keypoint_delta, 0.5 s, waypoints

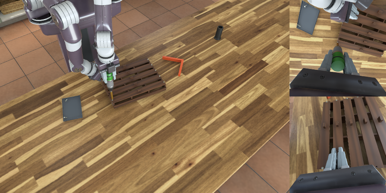R -189 961 927, 58 74 35, 52 0 -85, 8. L -157 812 774, -2 100 3, 86 0 52, 33. Base. Camera 1022, 1 77 63, 100 -1 0

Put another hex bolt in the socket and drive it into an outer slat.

R501503500496501504501501496 L500509499472499484529500519 B500500500
